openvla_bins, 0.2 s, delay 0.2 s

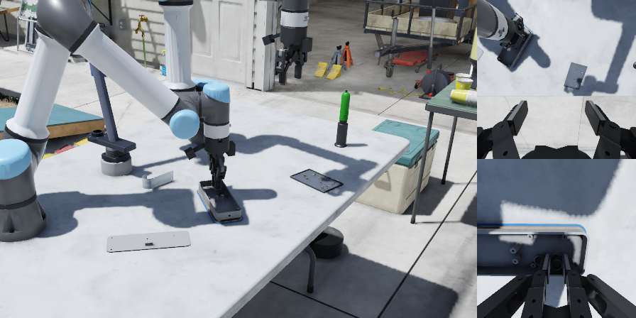R -66 65 1631, -2 92 40, -31 -38 87, 20. L 151 -237 1562, -3 92 40, 56 -32 76, 85. Camera 758, 2 -92 -40

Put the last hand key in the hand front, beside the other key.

127 130 129 128 128 128 0 128 128 128 128 128 128 255
